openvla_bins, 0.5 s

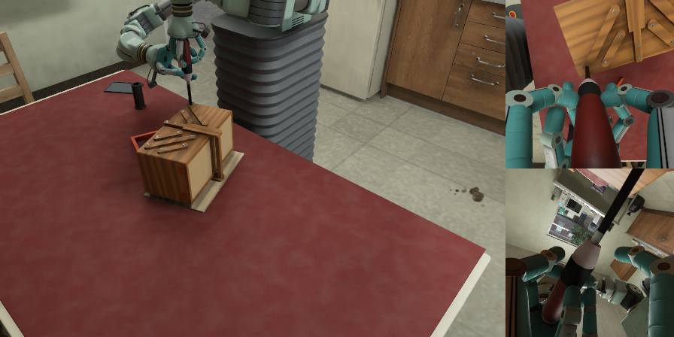R -201 -315 1286, 87 37 -33, 48 -54 69, 70, tips 0 -43 146, 37 22 146, -37 22 146. L -206 -320 1267, -2 82 57, -14 56 -81, 27, tips 0 22 132, 19 -11 131, -17 -10 132. Base. Camera 835, -1 -79 -61

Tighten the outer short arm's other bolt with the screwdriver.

128 128 128 128 128 128 125 128 128 128 128 128 128 128 128 128 128 128 128 128 128 128 20 128 128 128 129 128 128 128 128 128 128 128 128
